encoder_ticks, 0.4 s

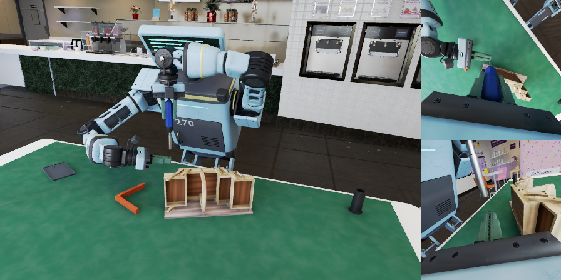R joints 84 37 -66 103 138 -64 100, 388 -9 894, -50 85 -16, 86 51 0, 2. L joints 156 14 -90 102 124 -92 118, 383 0 1078, 0 1 -100, -50 87 1, 28. Torso joints 345. Base. Camera 1278 437 1386, -89 -27 -38, -31 95 3
3003,2473,1295,3216,3623,1322,3190,2,3818,2209,1025,3205,3462,1006,3389,28,345,0,0,2048

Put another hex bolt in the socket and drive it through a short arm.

3003,2473,1295,3216,3623,1322,3191,0,3811,2209,1021,3215,3454,1015,3393,0,345,0,0,2048
